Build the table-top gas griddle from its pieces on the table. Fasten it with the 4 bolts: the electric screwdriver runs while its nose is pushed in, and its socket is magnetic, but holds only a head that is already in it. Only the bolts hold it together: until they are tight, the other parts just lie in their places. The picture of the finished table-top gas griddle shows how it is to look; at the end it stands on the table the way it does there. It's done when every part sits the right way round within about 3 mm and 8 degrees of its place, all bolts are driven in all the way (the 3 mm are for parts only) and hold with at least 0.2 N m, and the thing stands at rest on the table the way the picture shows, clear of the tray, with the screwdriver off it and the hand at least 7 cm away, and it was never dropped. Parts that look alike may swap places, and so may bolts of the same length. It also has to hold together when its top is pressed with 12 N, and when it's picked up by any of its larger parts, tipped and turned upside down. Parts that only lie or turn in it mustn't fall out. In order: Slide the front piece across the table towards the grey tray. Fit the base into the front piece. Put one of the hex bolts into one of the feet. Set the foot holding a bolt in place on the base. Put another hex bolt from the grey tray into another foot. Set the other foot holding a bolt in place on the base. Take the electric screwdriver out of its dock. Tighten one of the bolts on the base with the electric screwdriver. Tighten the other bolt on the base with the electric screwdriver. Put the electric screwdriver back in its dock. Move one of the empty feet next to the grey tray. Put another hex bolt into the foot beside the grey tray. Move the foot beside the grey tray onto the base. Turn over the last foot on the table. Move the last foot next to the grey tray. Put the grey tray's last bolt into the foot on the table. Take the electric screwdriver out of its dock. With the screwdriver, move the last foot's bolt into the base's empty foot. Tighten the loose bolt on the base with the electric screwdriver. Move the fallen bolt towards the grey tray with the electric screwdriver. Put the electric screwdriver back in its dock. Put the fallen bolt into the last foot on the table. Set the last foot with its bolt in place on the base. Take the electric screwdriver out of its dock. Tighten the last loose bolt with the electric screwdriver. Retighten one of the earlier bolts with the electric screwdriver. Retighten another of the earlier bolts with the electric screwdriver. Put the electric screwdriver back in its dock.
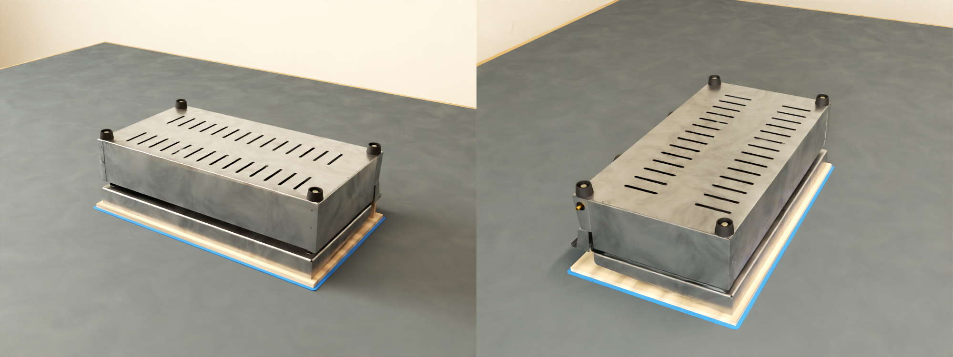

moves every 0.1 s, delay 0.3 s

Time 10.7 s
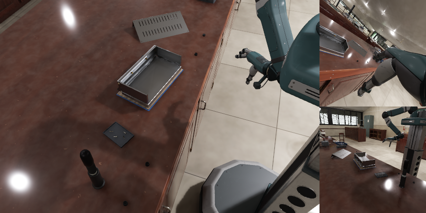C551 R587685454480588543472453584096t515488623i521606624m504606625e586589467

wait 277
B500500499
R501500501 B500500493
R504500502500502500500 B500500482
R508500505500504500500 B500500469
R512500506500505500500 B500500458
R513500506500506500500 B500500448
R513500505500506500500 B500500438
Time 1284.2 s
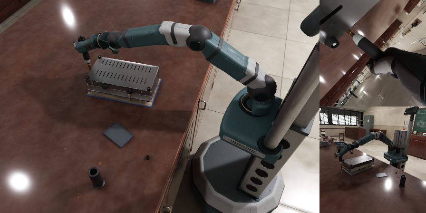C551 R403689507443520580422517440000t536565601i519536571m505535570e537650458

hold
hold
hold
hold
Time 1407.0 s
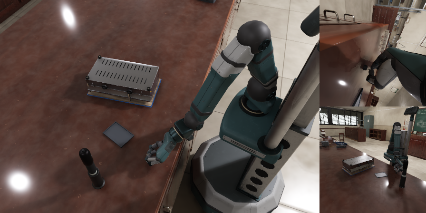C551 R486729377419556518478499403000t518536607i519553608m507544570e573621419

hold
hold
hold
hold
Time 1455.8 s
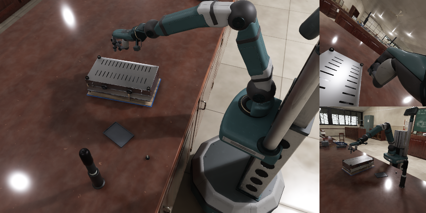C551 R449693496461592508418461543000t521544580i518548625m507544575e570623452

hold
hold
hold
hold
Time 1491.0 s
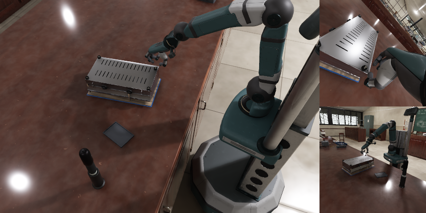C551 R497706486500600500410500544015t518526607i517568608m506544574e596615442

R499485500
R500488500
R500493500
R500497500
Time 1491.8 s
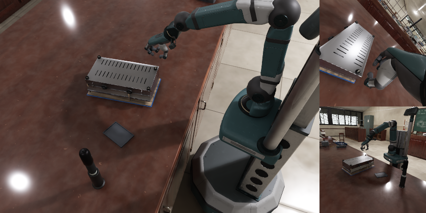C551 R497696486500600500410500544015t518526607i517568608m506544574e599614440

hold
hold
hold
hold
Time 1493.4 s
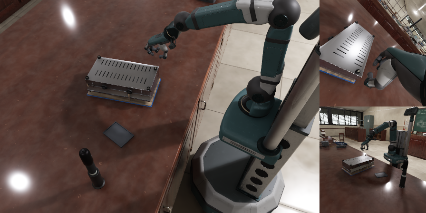C551 R497696486500600500410500544015t518526607i517568608m506544574e599614440

hold
hold
hold
hold
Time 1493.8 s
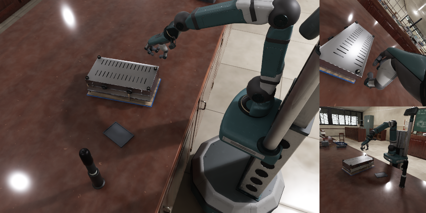C551 R497696486500600500410500544015t518526607i517568608m506544574e599614440

hold
hold
hold
hold
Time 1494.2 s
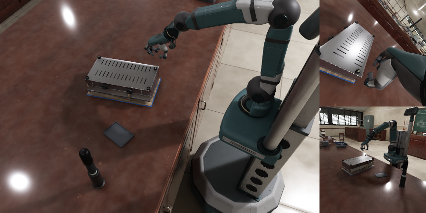C551 R497696486500600500410500544015t518526607i517568608m506544574e599614440

hold
hold
hold
hold
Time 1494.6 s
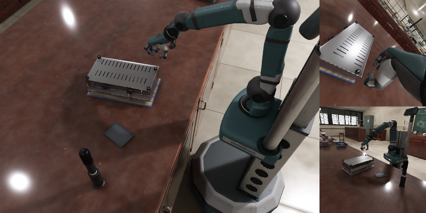C551 R497696486500600500410500544015t518526607i517568608m506544574e599614440

hold
hold
hold
hold
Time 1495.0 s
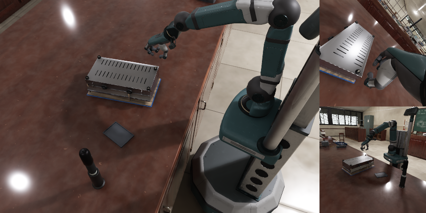C551 R497696486500600500410500544015t518526607i517568608m506544574e599614440

hold
hold
hold
hold
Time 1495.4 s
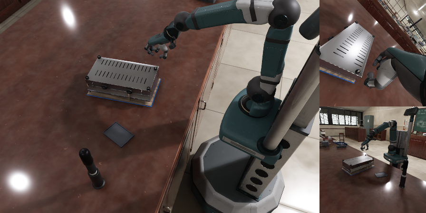C551 R497696486500600500410500544015t518526607i517568608m506544574e599614440

hold
hold
hold
hold
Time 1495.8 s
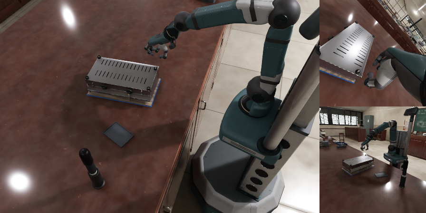C551 R497696486500600500410500544015t518526607i517568608m506544574e599614440

hold
hold
hold
hold
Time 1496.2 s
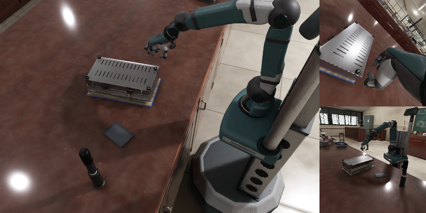C551 R497696486500600500410500544015t518526607i517568608m506544574e599614440

hold
hold
hold
hold
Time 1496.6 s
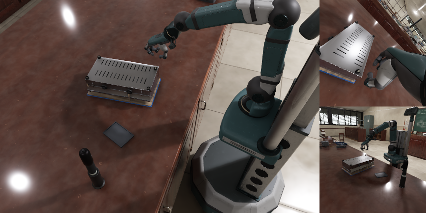C551 R497696486500600500410500544015t518526607i517568608m506544574e599614440

hold
hold
hold
hold
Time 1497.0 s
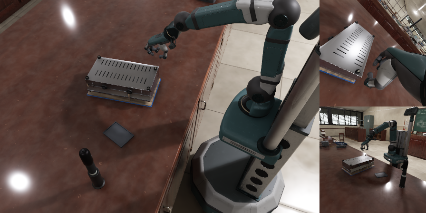C551 R497696486500600500410500544015t518526607i517568608m506544574e599614440

hold
hold
hold
hold
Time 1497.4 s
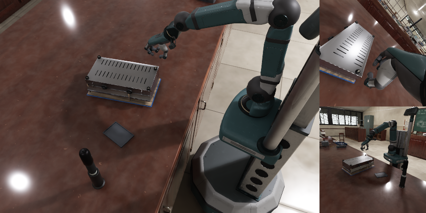C551 R497696486500600500410500544015t518526607i517568608m506544574e599614440

hold
hold
hold
hold
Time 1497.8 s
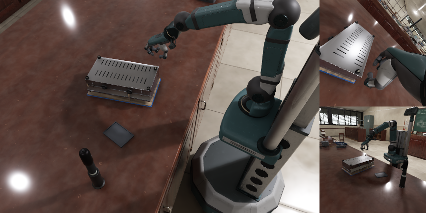C551 R497696486500600500410500544015t518526607i517568608m506544574e599614440

hold
hold
hold
hold
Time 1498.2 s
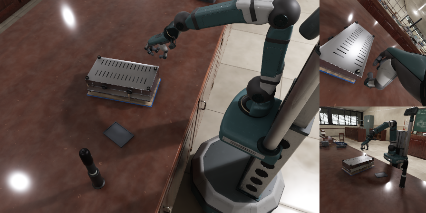C551 R497696486500600500410500544015t518526607i517568608m506544574e599614440

hold
hold
hold
hold
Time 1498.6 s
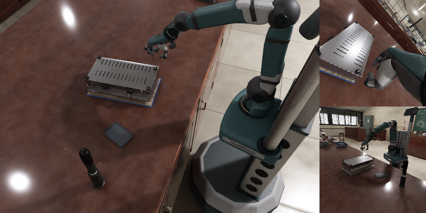C551 R497696486500600500410500544015t518526607i517568608m506544574e599614440

hold
hold
hold
hold
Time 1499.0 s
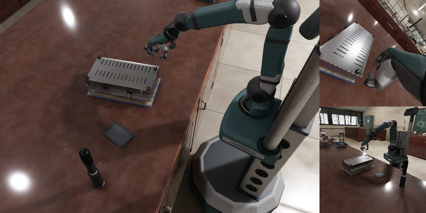C551 R497696486500600500410500544015t518526607i517568608m506544574e599614440

hold
hold
hold
hold
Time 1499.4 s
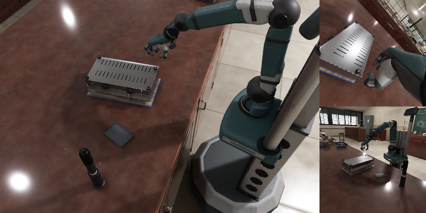C551 R497696486500600500410500544015t518526607i517568608m506544574e599614440

hold
hold
hold
hold
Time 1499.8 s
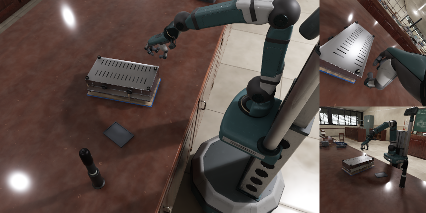C551 R497696486500600500410500544015t518526607i517568608m506544574e599614440

hold
hold
hold
hold
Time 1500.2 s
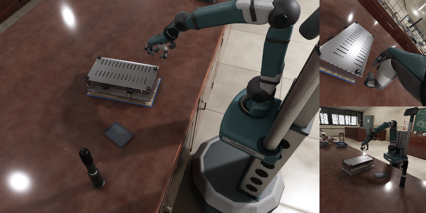C551 R497696486500600500410500544015t518526607i517568608m506544574e599614440

hold
hold
hold
hold
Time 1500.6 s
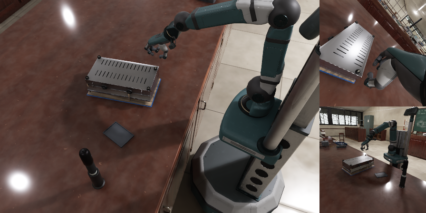C551 R497696486500600500410500544015t518526607i517568608m506544574e599614440

hold
hold
hold
hold
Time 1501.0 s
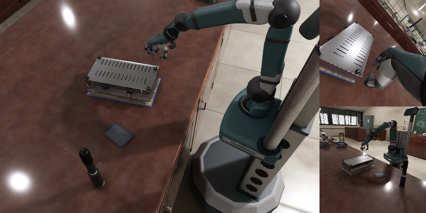C551 R497696486500600500410500544015t518526607i517568608m506544574e599614440

R499503496500499500500t500505499i501494499
R496509489500497500500
R493514483500496500500i501495500
R492516480500495500500t500502500i500495500
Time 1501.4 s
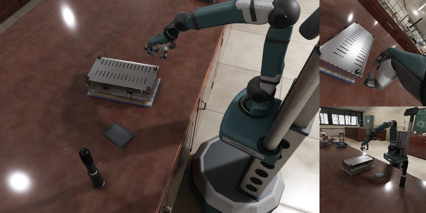C551 R497696486500600500410500544014t518526607i517568608m506544574e599614440

R493518482500496500500i500495500
R496519487500497501500t500502500
R498518493t500503500
R500517497t500504500
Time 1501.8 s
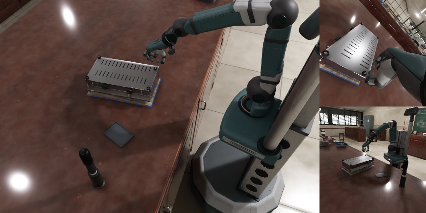C551 R494702479500600500407500538006t518532606i518560608m506544574e597614441

R500514501t500500499i500498499
R501510503500501500500t500504497i501494497m500500498
R502505504t501508496i502491496m500500497
R502502504500501500500t501508496i502492496m500500497
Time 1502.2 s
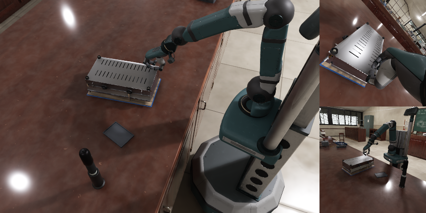C551 R493710477500600500407500536001t518535606i518558608m506544574e594615442

R502501505500501500500t500498503i499505503m500500502
R501500504t499497503
R501500504500501500500
R501500504
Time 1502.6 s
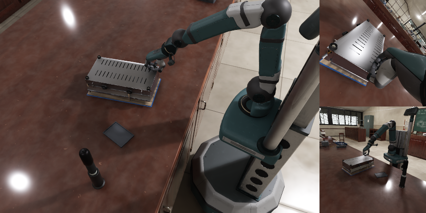C551 R494711479500600500407500538000t518540604i520551605m506543571e593615442

R501500504500501500500
R501500503
R501500503500501500500
R502500503
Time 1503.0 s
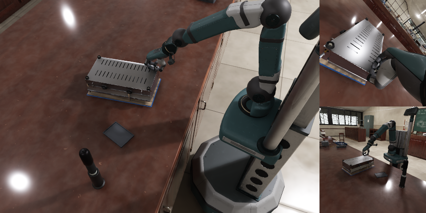C551 R494711480500600500408500539000t518537606i519557608m506543574e593615443

hold
hold
R500500501
hold
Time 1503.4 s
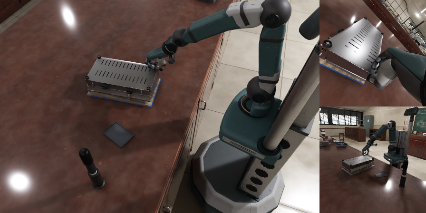C551 R495711481500600500408500540000t518537606i519557608m506543574e593615443

hold
hold
hold
hold
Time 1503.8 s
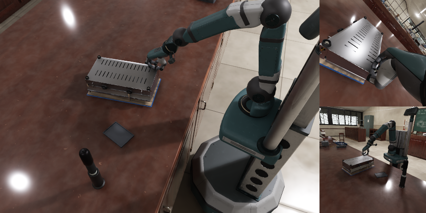C551 R495711482500600500408500540000t518537606i519557608m506543574e593615443

hold
hold
hold
hold
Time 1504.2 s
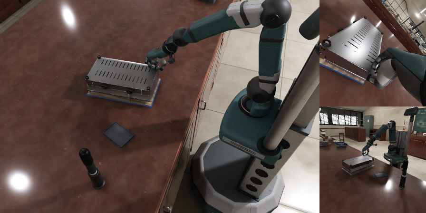C551 R495711482500600500408500540000t518537606i519557608m506543574e593615443

hold
hold
hold
hold
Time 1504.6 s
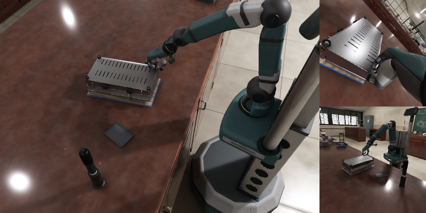C551 R495711482500600500408500540000t518537606i519557608m506543574e593615443

hold
hold
hold
hold
